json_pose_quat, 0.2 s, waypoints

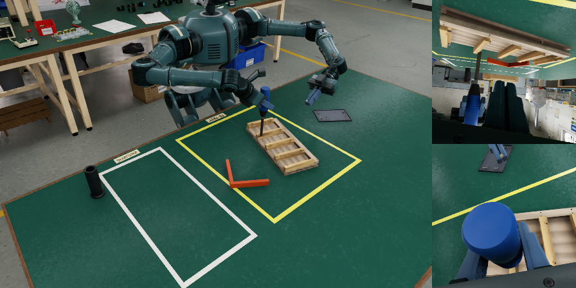R 509 -112 928, 14 76 -64, 98 -18 0, 35. L 559 81 891, 7 -88 -48, 99 2 10, 2. Base. Camera 1223 -915 1535, -63 49 -60, 62 78 -1
{"right": {"position": [0.509, -0.112, 0.928], "rotation": [0.272, -0.694, -0.581, -0.326], "gripper": 0.035}, "left": {"position": [0.559, 0.081, 0.891], "rotation": [0.395, 0.620, 0.596, -0.324], "gripper": 0.002}, "base": [0.000, 0.000, 0.000]}

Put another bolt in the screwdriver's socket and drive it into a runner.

{"right": {"position": [0.509, -0.110, 0.922], "rotation": [0.272, -0.693, -0.581, -0.327], "gripper": 0.001}, "left": {"position": [0.559, 0.074, 0.891], "rotation": [0.398, 0.574, 0.617, -0.363], "gripper": 0.000}}
